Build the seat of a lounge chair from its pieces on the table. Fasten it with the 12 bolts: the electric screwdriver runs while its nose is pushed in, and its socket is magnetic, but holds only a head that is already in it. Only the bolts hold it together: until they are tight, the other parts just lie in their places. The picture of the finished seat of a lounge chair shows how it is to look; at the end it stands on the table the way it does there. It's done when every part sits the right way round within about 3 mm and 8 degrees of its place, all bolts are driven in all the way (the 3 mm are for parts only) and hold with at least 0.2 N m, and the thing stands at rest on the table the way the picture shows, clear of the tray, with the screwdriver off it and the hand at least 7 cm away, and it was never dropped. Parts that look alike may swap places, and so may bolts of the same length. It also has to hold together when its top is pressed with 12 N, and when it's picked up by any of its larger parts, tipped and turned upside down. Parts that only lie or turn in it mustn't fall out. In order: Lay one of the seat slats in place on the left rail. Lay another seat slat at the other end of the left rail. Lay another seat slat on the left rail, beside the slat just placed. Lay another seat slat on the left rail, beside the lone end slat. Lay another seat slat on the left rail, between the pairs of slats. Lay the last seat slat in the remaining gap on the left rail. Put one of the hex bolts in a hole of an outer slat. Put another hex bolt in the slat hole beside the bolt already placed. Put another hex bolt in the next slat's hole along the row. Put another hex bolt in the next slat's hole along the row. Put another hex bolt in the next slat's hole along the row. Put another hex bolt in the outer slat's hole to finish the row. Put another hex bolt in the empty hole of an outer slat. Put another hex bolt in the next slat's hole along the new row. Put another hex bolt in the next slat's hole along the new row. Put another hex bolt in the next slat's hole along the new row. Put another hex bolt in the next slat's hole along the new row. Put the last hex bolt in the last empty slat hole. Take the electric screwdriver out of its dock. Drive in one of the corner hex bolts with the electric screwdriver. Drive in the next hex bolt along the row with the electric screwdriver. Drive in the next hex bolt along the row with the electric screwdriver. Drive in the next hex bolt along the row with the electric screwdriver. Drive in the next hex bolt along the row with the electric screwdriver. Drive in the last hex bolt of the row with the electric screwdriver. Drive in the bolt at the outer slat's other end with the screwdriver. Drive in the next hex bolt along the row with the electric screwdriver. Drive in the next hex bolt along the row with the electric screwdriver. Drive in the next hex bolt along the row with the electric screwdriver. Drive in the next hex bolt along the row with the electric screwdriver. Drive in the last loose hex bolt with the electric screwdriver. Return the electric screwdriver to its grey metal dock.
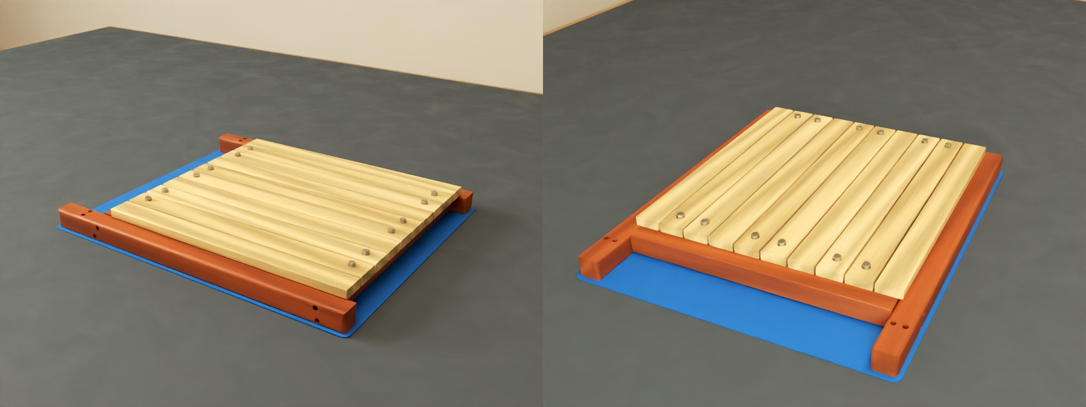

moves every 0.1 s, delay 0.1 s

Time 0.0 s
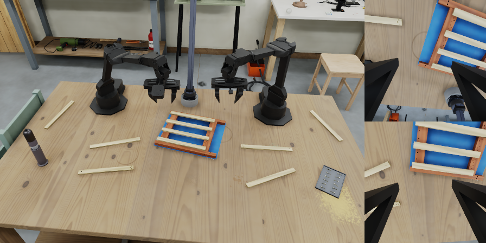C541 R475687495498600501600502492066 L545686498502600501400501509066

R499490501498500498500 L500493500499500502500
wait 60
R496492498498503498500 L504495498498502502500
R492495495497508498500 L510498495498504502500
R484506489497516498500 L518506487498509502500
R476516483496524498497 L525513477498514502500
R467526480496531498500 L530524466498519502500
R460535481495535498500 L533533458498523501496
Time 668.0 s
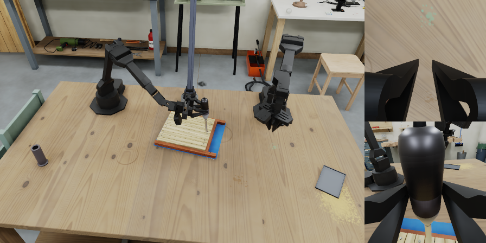C541 R527703505599513493494495400036 L596713478502600495557494418016

R499482499499500495500
hold
hold
hold
hold
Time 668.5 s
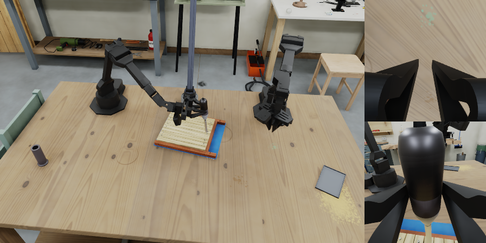C541 R527703505599512493494495400036 L596713478502600495557494418016

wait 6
R501485500
R503487503499499497500
R503490504
R504493505
R504493505
hold
R504489503
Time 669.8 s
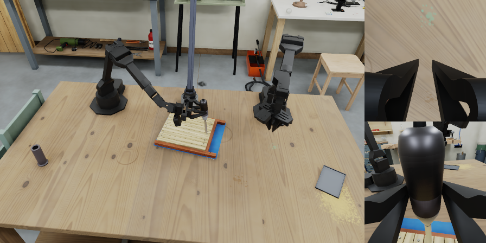C541 R527705506599512494494495400036 L596713478502600495557494418016

R505487501
R506486501
hold
R506485501
R506486501499500497500
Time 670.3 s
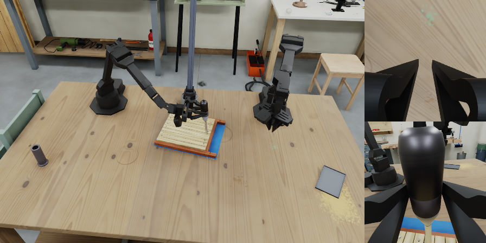C541 R527705506599512494494496400036 L596713478502600495557494418016

hold
hold
R505486502
hold
R506487502
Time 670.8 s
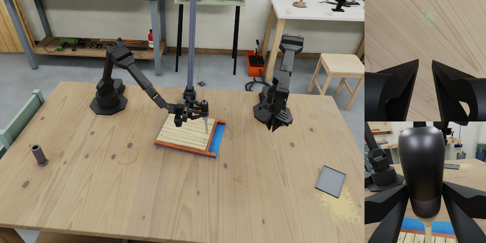C541 R528705505599512493494496400036 L596713478502600495557494418016

hold
R506487502
hold
R508485502498499499500
R511486501499499501500
